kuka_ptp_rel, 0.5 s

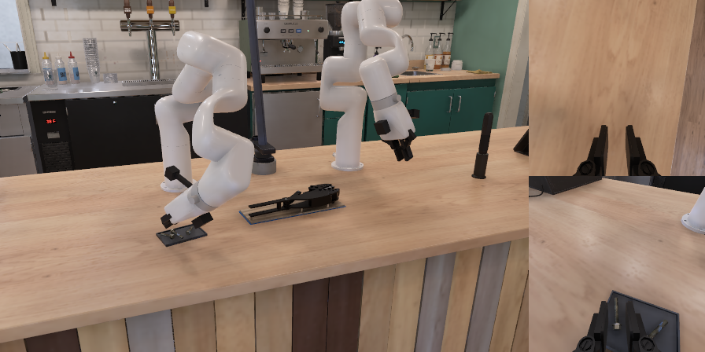R joints 32 46 -34 96 -6 90 145, 470 -394 826, -67 -46 -59, -56 83 0, 20. L joints 38 -13 -20 142 -36 52 -35, 453 288 929, 17 35 -92, 94 21 26, 20. Camera 1464 -474 1268, -90 29 -32, 31 95 -1

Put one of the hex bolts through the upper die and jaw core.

R: PTP_REL {A1 -0.44, A2 2.69, A3 1.06, A4 0.84, A5 0.93, A6 -3.48, A7 0.65}
